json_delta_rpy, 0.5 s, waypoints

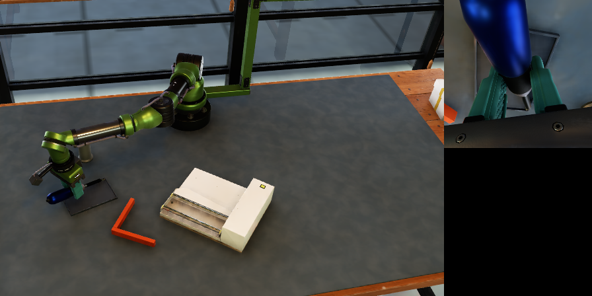R 347 -408 46, -9 11 -99, -76 -65 0, 29. Camera 1477 -307 1243, -70 21 -68, 23 97 7

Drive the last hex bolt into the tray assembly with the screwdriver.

{"arm": {"position": {"x": 7.9, "y": -23.4, "z": 10.2}, "rotation": {"roll": -0.1, "pitch": -0.2, "yaw": 0.0}, "grip": 0.00}}
